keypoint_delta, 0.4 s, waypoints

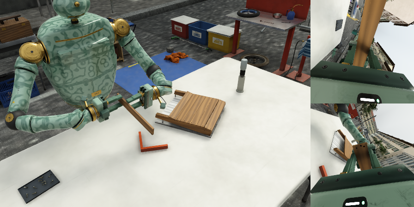R -204 652 978, 79 -1 61, 11 -98 -15, 38. L -157 660 957, -78 0 -62, 11 -98 -14, 38. Base. Camera 893, -3 57 82, 100 6 0

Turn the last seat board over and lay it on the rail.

R500500499499519502502483497 L499500500500509500502489498
